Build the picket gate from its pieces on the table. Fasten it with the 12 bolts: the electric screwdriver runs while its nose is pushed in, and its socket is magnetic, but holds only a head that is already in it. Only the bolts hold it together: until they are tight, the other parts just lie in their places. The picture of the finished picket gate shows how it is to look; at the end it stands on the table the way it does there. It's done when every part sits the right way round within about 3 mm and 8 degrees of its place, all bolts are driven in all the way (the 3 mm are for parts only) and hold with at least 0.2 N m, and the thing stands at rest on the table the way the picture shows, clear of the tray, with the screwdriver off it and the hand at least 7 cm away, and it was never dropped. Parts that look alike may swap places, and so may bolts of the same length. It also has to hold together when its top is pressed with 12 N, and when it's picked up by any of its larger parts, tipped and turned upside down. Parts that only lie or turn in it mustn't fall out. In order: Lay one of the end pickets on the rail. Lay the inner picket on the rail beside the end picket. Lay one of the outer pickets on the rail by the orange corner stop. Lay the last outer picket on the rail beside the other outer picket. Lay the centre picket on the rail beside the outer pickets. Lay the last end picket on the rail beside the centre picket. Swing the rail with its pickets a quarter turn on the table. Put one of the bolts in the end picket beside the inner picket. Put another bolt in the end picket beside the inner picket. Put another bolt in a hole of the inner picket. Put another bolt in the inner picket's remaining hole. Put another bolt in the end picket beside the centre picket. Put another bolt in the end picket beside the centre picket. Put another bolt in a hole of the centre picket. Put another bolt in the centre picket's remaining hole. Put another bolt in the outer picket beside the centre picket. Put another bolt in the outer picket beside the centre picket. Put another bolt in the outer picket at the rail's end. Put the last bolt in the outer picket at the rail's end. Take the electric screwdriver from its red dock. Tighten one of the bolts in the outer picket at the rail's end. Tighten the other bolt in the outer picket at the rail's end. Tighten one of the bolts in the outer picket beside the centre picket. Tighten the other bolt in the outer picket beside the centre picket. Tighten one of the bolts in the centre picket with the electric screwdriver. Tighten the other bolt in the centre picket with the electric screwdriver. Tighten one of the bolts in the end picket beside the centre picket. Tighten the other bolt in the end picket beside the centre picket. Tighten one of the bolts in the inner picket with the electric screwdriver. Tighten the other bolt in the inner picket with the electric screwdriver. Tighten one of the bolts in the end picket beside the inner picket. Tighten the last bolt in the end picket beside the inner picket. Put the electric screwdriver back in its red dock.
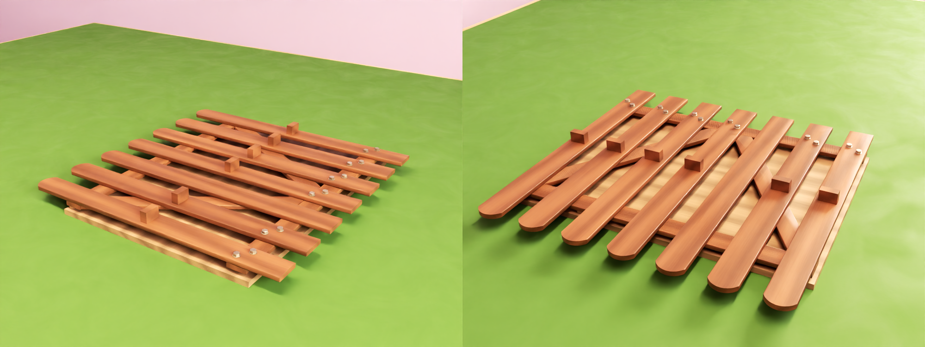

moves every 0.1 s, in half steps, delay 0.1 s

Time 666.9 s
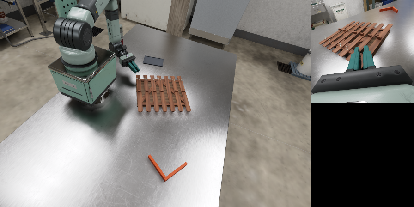C549 R493675468567529431428500430012e445577509

R463446576527500526540
R462448580527500526540
R464448580527502526533
R464448580527500526500
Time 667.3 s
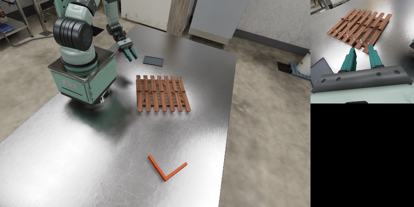C549 R486664484560552439428501430042e445554500

R463450578525500526500
R460454584527500527500
R462460582527500526500
R464460580527500526500
